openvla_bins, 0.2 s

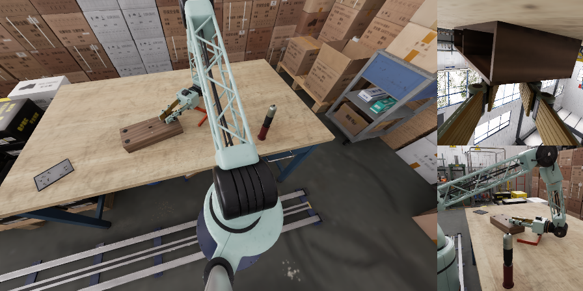R -295 -158 817, -51 69 -51, 86 42 -29, 38. Base. Camera 668, 0 -57 -82

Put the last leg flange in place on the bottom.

128 124 122 130 130 125 67 128 128 128
